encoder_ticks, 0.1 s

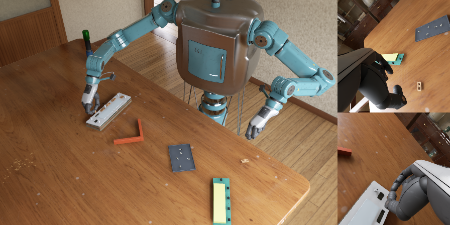R joints 54 48 -41 87 51 -67 23, 600 -331 79, -8 5 -100, 100 6 -8, 0, tips 18 37 106, 20 54 108, 6 45 63. L joints 1 61 15 127 61 -74 12, 431 370 141, 0 0 -100, -97 25 0, 18, tips 17 -24 107, 17 -70 107, 6 -44 74. Torso joints 255. Base. Camera 1389 588 1044, -64 -42 -64, -54 84 -1
2664,2594,1580,3034,2633,1287,2305,0,18,37,106,20,54,108,6,45,63,2055,2737,2222,3497,2742,1203,2186,18,17,-24,107,17,-70,107,6,-44,74,255,0,0,2048

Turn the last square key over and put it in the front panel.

2662,2597,1582,3036,2636,1289,2304,0,18,41,104,20,50,105,6,45,63,2053,2736,2224,3503,2739,1201,2190,18,17,-23,107,17,-70,107,6,-44,74,255,4,5,2048
